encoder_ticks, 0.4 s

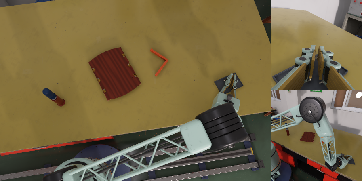R joints 77 61 102 131 62 12, 474 -925 41, 80 -52 -28, -54 -84 3, 6. Torso joints 25. Base. Camera 107 -308 1235, 30 -3 -95, -13 -99 -1
2925,2737,3212,3538,2752,2181,6,25,0,0,2048

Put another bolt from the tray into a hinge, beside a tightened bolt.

2929,2701,3244,3425,2712,2092,0,25,0,0,2048
